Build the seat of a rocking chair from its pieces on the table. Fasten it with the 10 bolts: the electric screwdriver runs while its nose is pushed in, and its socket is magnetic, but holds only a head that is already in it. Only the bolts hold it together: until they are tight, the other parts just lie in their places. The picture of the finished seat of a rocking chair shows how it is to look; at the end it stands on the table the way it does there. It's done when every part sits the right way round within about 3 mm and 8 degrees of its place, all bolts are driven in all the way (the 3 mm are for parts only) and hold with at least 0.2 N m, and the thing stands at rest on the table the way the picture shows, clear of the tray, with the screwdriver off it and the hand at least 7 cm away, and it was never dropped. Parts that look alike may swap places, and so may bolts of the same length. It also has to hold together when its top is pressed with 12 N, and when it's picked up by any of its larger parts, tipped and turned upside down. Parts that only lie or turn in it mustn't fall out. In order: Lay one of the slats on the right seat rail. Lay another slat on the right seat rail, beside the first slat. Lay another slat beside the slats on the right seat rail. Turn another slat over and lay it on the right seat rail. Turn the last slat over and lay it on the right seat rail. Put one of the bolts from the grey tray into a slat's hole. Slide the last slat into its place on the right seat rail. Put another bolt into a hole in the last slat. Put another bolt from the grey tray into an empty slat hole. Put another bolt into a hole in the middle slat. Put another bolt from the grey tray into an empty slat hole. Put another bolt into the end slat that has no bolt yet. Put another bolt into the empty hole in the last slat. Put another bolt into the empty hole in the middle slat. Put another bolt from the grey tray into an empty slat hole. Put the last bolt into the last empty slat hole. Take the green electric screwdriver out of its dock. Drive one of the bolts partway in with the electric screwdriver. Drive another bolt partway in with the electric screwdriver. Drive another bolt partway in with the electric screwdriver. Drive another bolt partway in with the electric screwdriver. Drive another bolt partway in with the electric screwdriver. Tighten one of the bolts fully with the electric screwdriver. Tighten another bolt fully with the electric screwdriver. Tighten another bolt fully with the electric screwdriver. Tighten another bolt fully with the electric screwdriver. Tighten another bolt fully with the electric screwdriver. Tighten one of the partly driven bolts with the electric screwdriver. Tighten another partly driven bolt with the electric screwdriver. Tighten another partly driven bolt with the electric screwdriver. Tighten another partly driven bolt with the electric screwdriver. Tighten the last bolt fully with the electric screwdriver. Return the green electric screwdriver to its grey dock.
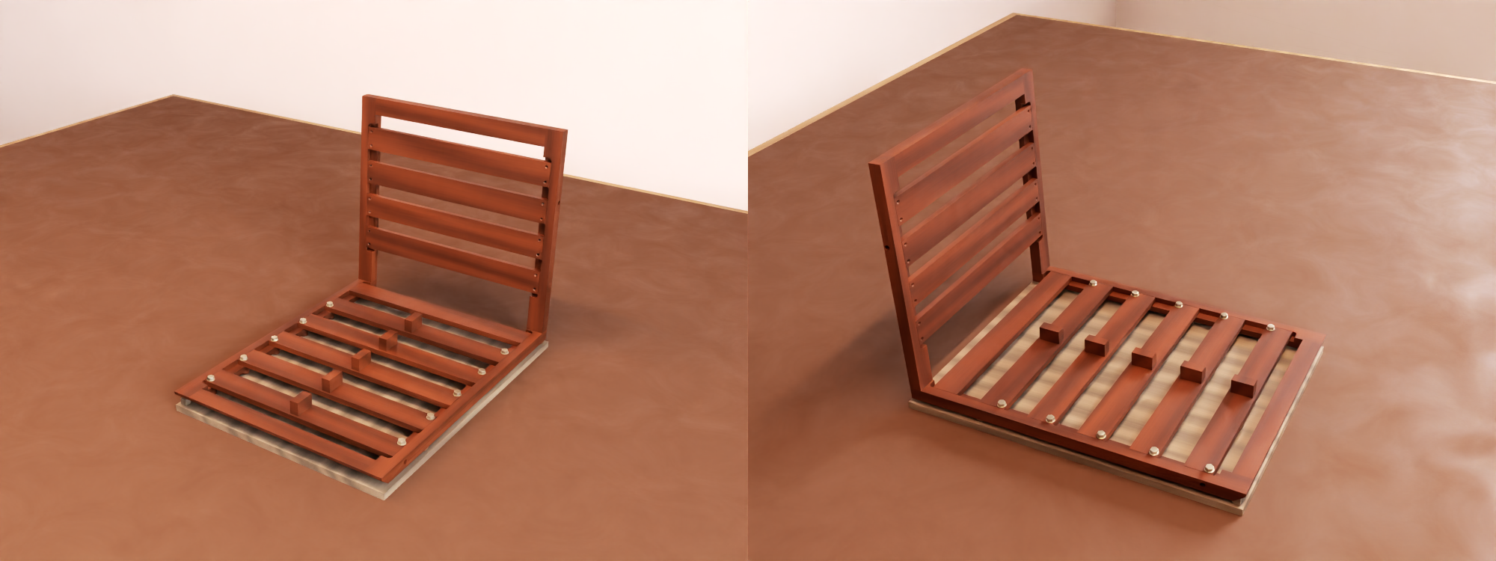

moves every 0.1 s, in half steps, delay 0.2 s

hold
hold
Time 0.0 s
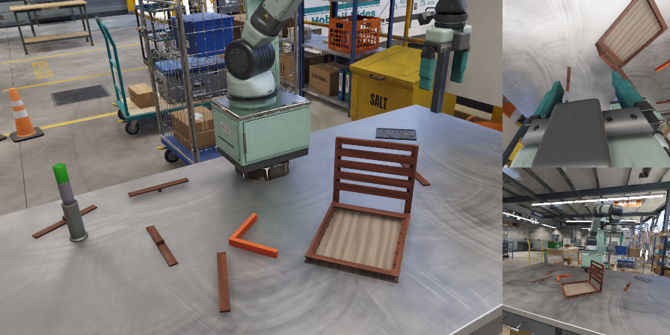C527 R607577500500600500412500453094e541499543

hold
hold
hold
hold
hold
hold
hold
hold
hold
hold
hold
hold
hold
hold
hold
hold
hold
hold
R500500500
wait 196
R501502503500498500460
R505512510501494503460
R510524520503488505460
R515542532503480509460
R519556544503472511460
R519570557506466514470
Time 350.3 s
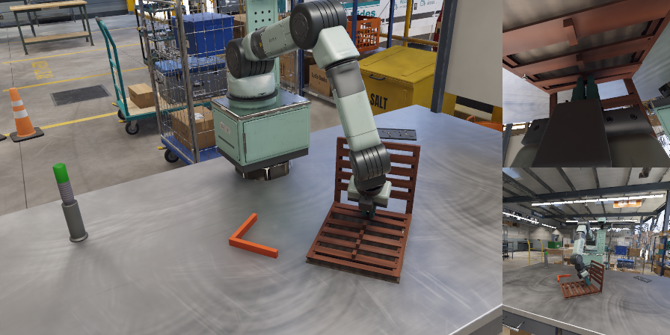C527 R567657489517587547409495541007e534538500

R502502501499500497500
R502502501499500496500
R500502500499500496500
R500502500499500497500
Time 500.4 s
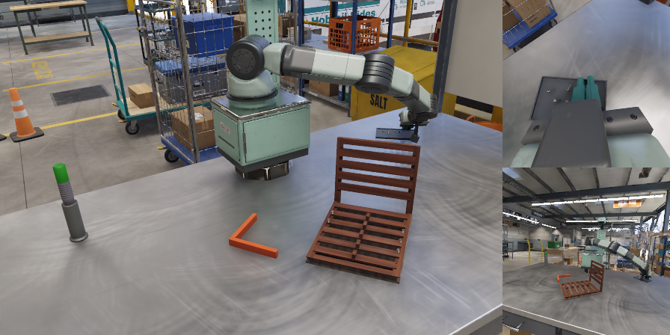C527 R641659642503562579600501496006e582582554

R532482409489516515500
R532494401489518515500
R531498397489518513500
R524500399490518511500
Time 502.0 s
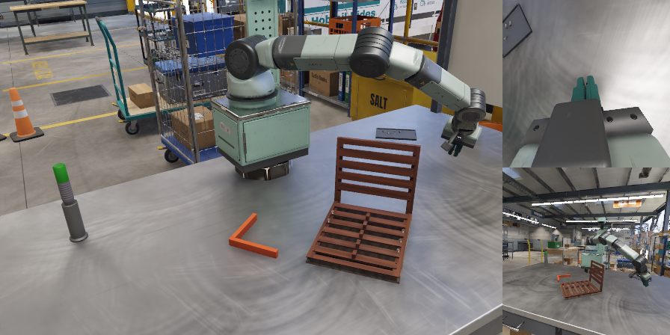C527 R652652560515584551580520443006e572562529

R474502397489520509500
R472502398489520509500
R468502397488518511500
R462500395488520511500
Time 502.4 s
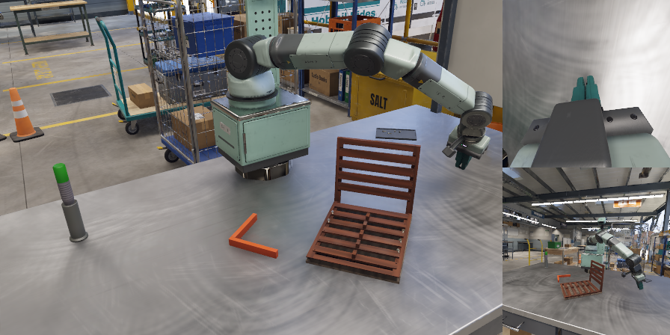C527 R648652536516590541569519430006e568559523

R459500399488520511500
R454498401487520513500
R452498407487518513500
R450500408487518513500
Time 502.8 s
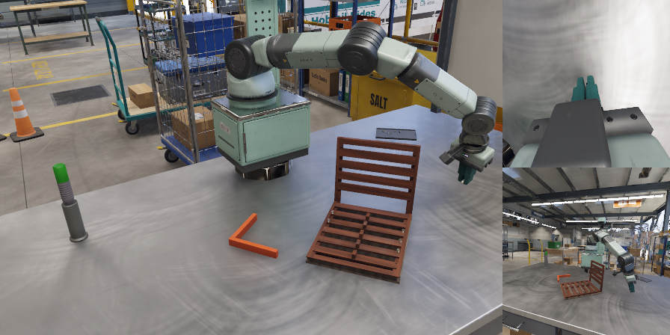C527 R640652513514594531556518419006e564557518

R447500411489520513500
R442500408489520515500
R440498411489518515500
R436500418489520515500
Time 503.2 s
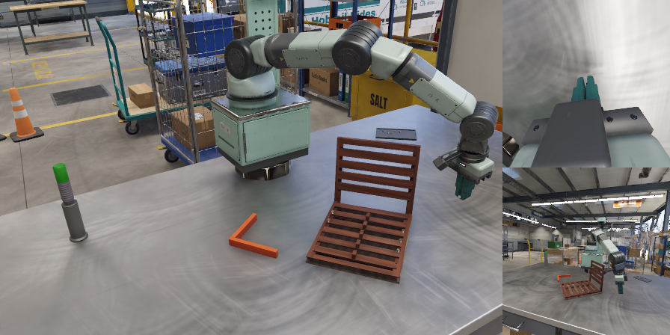C527 R629652493509597521542515411006e560556514

R430500418489520515500
R430500423489518515500
R427502422491520516500
R425504427490520518500
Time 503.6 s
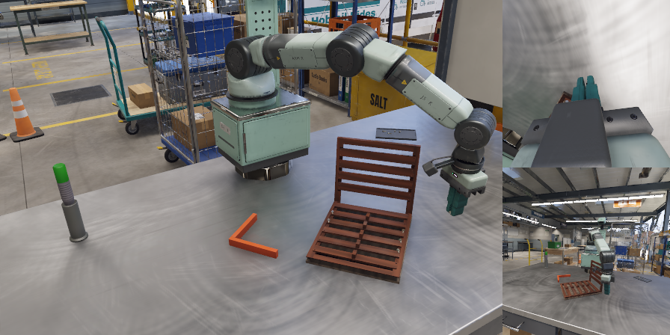C527 R615652474500599512527511404006e556556510

R422504430490520518500
R423504433493518517500
R422506435493518517500
R424508444493518517500
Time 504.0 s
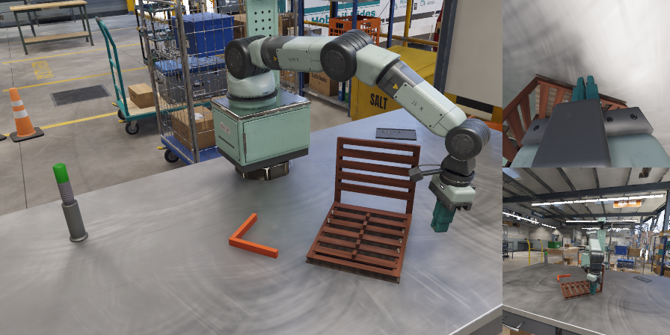C527 R598652458489599505511506401006e552558506

R433510455495514515500
R446512466496512513500
R456516473497510510500
R472514483498506506500
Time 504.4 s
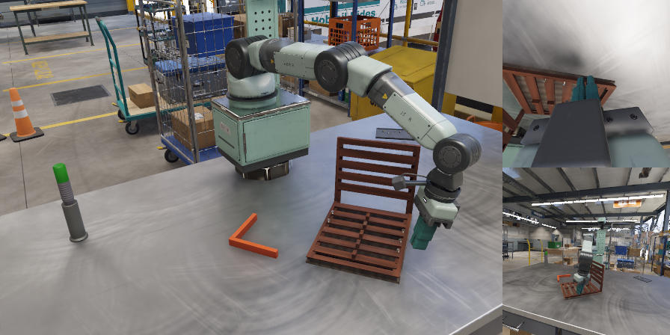C527 R582653445477597503498502400006e548565502

R486512491499502504500
R495506496
hold
hold
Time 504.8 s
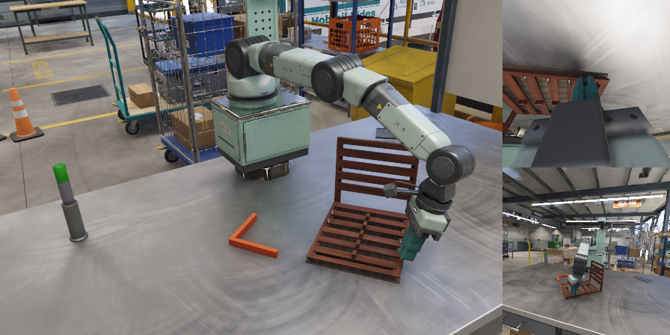C527 R575656441473596502493500400006e546570501

hold
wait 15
R496502499
R494502498
R492502499
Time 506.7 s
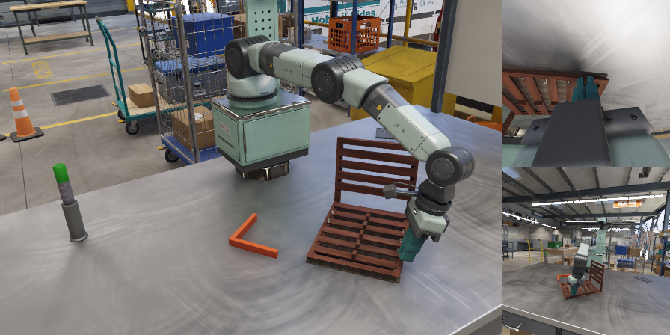C527 R575657441472596502493500400006e546570501

R491504501
R492504499
R494502500
R496502499
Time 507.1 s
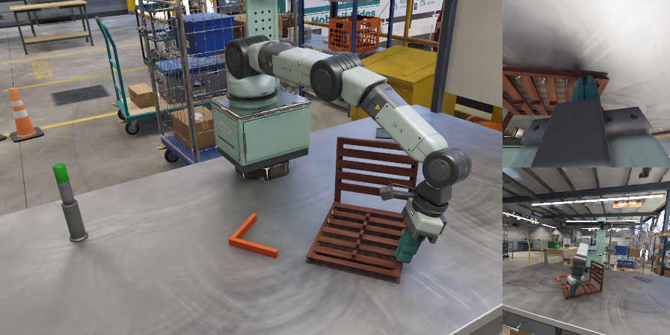C527 R573658441472596502493500400006e546569501

hold
R500502500
R500502500
R500504500
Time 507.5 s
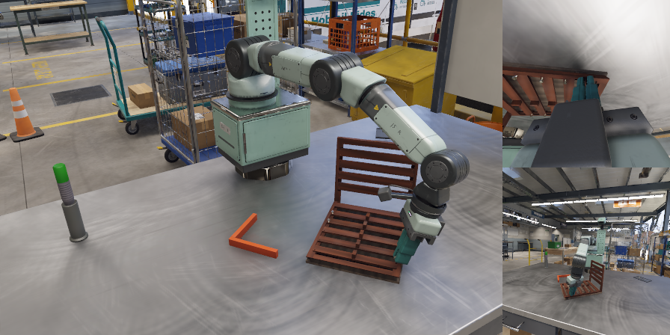C527 R573658441472596502493500400006e545568500

hold
R502502501
hold
R501502503
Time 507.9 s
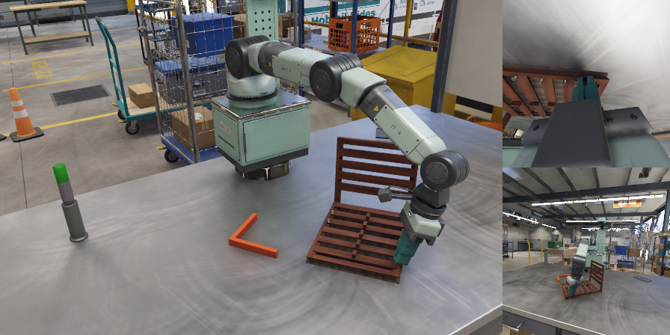C527 R573659441472596502493500400006e545569500

hold
hold
R498498499
hold
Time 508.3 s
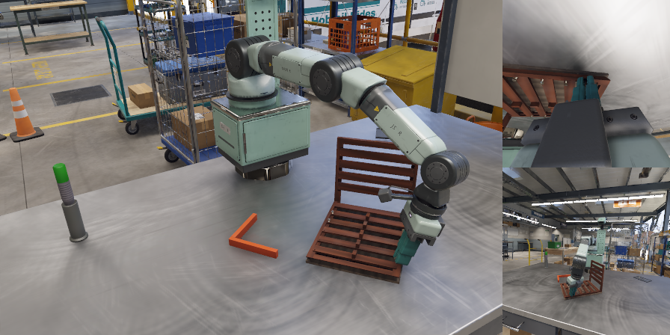C527 R573659441472596502493500400006e545569500

R499500497
hold
hold
hold
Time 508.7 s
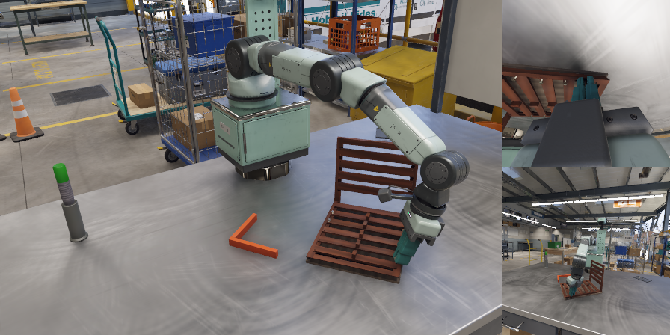C527 R573659441472596502493500400006e545569500

R502502501
hold
hold
R500502500
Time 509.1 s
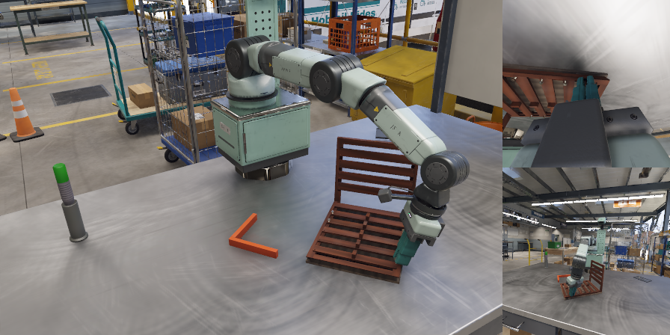C527 R573659441472596502493500400006e545569500

hold
R500502500
R499502502
hold
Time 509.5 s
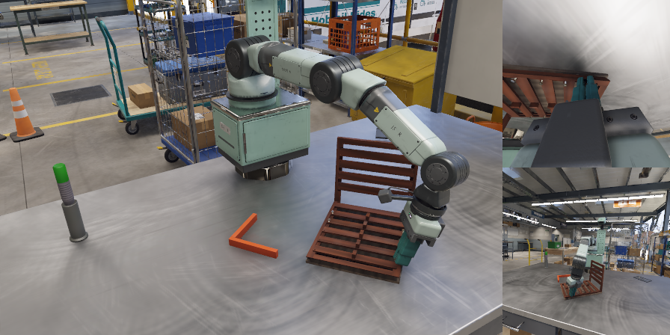C527 R573659441472596502493500400006e545570500

R498500499
hold
hold
hold
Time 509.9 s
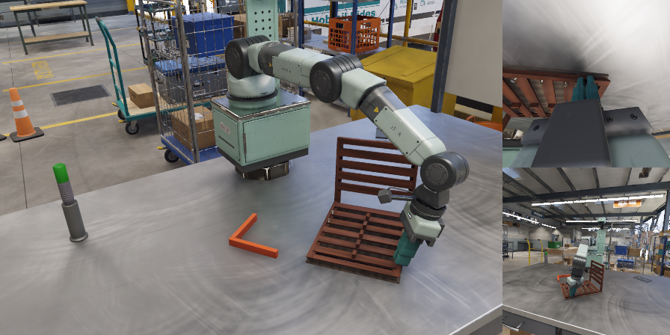C527 R573659441473596502493500400006e545570500

hold
hold
hold
hold
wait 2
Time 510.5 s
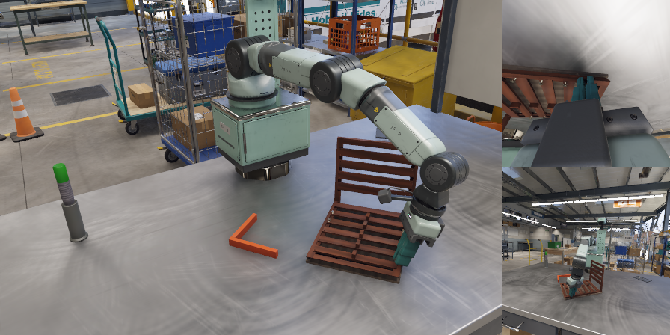C527 R573659441473596502493500400006e545570500

hold
hold
hold
hold
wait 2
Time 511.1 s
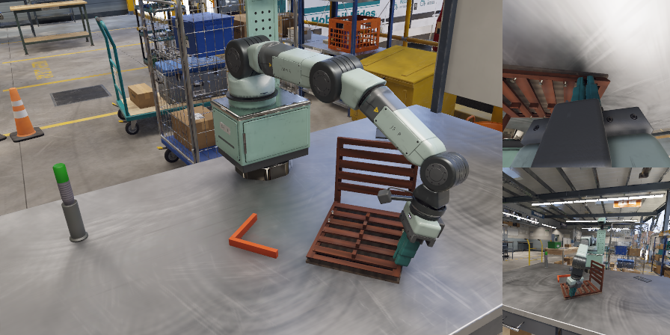C527 R573659441473596502493500400006e545570500

hold
hold
hold
hold
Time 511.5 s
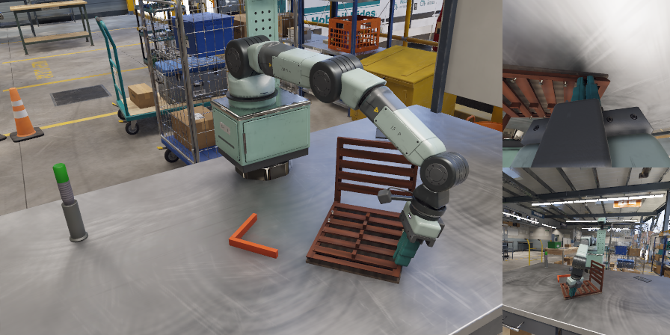C527 R573659441473596502493500400006e545570500

hold
hold
hold
hold
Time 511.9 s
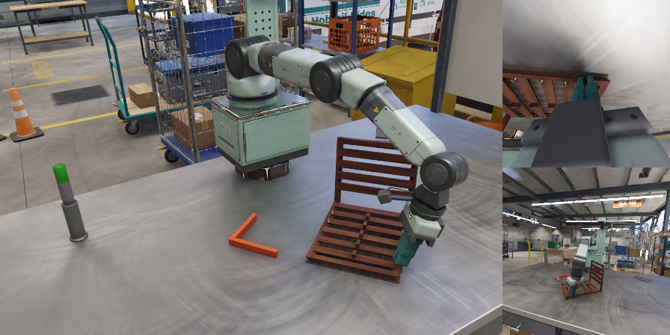C527 R573659441473596502493500400006e545570500

hold
hold
hold
hold
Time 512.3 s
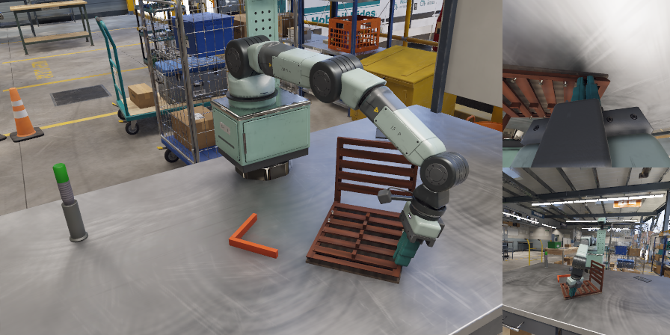C527 R573659441473596502493500400006e545570500

hold
hold
hold
hold
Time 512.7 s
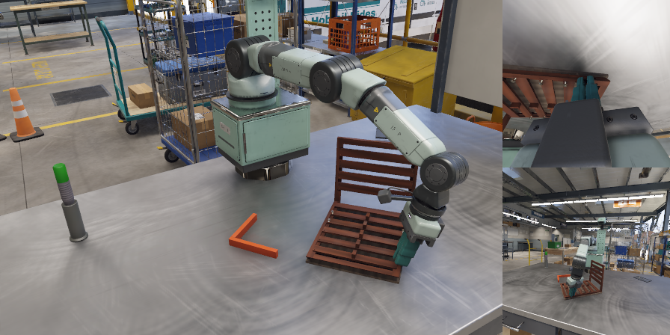C527 R573659441473596502493500400006e545570500

hold
hold
hold
hold
hold
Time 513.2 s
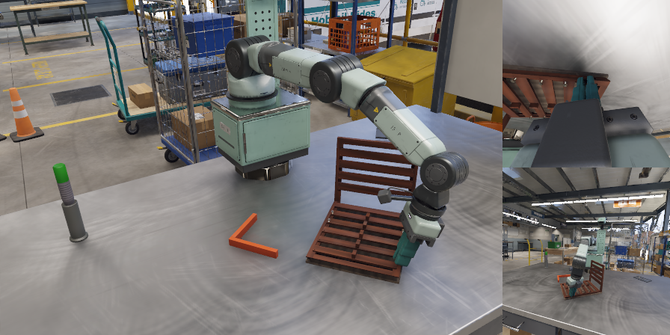C527 R573659441473596502493500400006e545570500

hold
hold
hold
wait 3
R500500500500500500505
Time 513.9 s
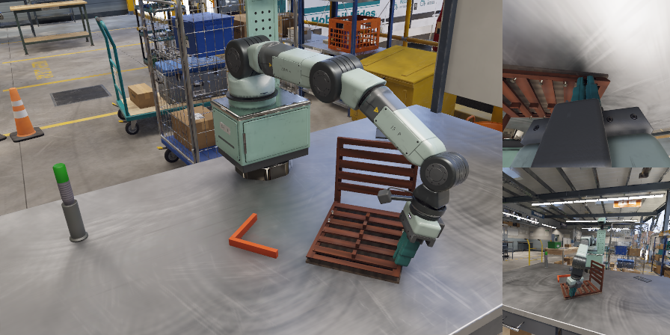C527 R573659441473596502493500400006e545570500

hold
hold
hold
R500494500
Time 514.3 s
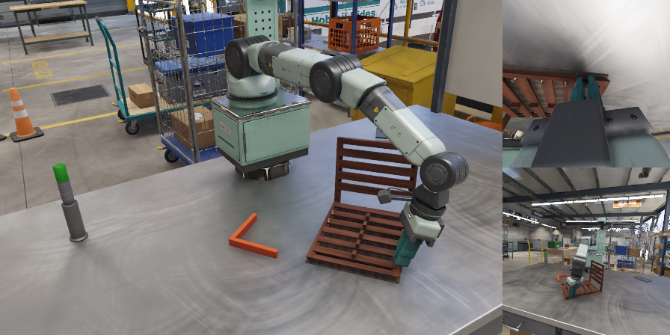C527 R573659441473596502493500400011e545569500

R499480502
R511468506501500498500
R534462513501500492500
R557466525502498486500
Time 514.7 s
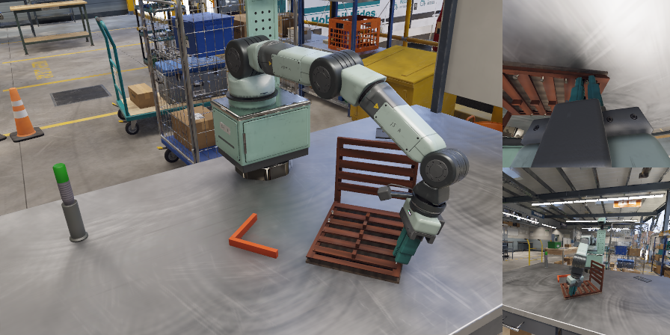C527 R573657441473596502493500400011e545567500

R579472536504496482500
R588484545505496478500
R595490552505498478500
R593494556507498479500
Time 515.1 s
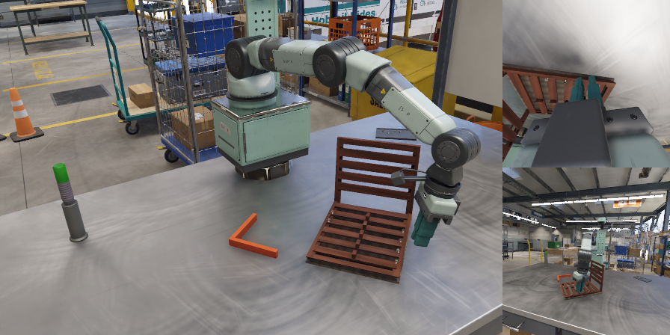C527 R587650448483599504495503400011e547560502

R593496557507496479500
R587498562509496480500
R583502567510498482500
R582504573509498484500
